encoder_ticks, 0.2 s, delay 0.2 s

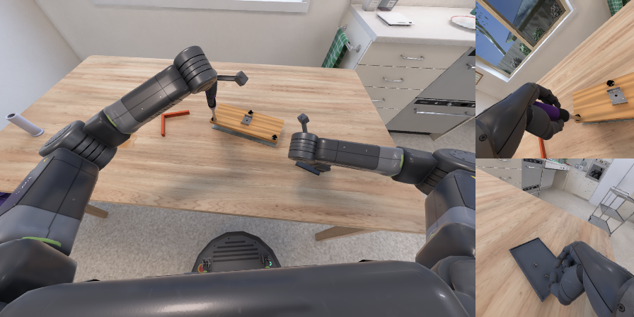R joints 66 52 -86 120 38 -116 166, 415 -311 35, 30 -5 -95, -9 -100 2, 1, tips 18 35 106, 18 59 108, 7 43 74, -10 40 66, -21 39 60. L joints 76 21 -64 97 29 -90 56, 593 57 201, 20 8 -98, -98 6 -20, 23, tips 15 -27 124, 24 -64 125, 6 -65 125, -11 -42 57, -22 -42 51. Torso joints 247. Base. Head -3 53. Camera 106 -6 562, 53 -3 -84, -6 -100 0
2799,2638,1068,3414,2485,734,3932,1,18,35,106,18,59,108,7,43,74,-10,40,66,-21,39,60,2914,2290,1318,3157,2379,1024,2685,23,15,-27,124,24,-64,125,6,-65,125,-11,-42,57,-22,-42,51,247,0,0,2048,2010,2649

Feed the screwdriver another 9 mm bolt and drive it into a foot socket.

2799,2638,1068,3414,2485,733,3932,1,18,35,106,18,60,108,7,43,74,-10,40,66,-21,39,60,2884,2314,1283,3258,2274,1010,2744,8,16,-48,117,22,-51,121,5,-55,121,-10,-42,56,-22,-42,51,247,0,0,2048,2009,2649
